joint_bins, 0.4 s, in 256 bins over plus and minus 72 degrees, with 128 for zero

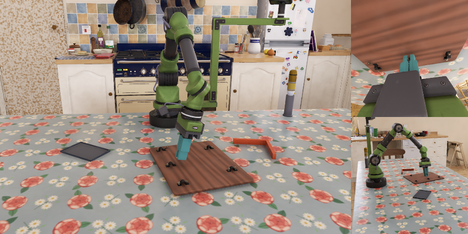R joints -4 35 6 101 -37 53 -92, 443 14 42, 5 -22 -97, 98 22 1, 6. Camera 1259 -83 433, -95 9 -31, 9 100 1

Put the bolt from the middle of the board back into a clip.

129 129 128 128 128 127 128 0
